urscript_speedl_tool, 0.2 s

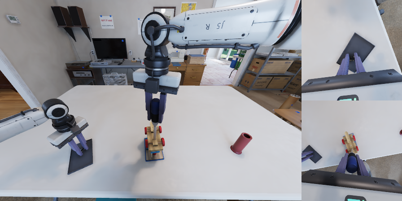R 17 250 275, 0 100 0, 94 0 -35, 30. L -339 478 288, 0 100 1, -37 1 -93, 21. Base. Camera 496, 0 54 84, 100 0 0

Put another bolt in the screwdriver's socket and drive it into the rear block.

speedl(in_tool([0.000, 0.000, 0.007, 0.00, 0.00, 0.00]), a=5) # right
rq_move(255) # right
speedl(in_tool([0.016, -0.002, -0.023, 0.00, 0.00, 0.00]), a=5) # left
rq_move(255) # left
set_base([0.000, 0.000, 0.00])
